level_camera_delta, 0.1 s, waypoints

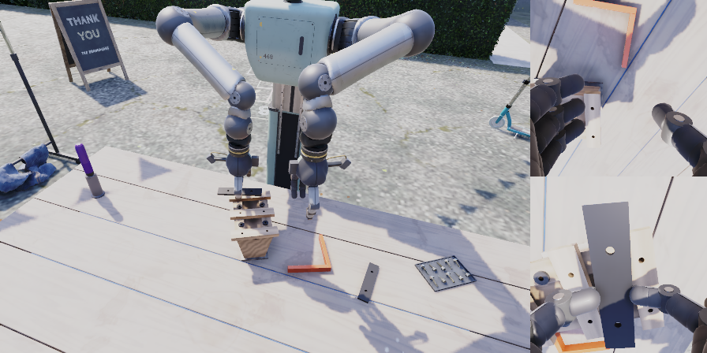R -61 641 753, 0 100 1, 2 -1 100, 23, tips 0 -24 130, 23 85 141, 0 17 132, -23 85 141. L 122 541 592, 0 100 0, 13 0 -99, 59, tips 0 39 145, 23 -38 146, 0 -38 146, -23 -38 147. Base. Camera 807, 2 61 79, 100 -3 0

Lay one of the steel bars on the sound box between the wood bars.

R530511496500486500485t500518489i500498501m500474483r500498501 L500500500501500501501t500500500i500500500m500500500r500500500 B500500500
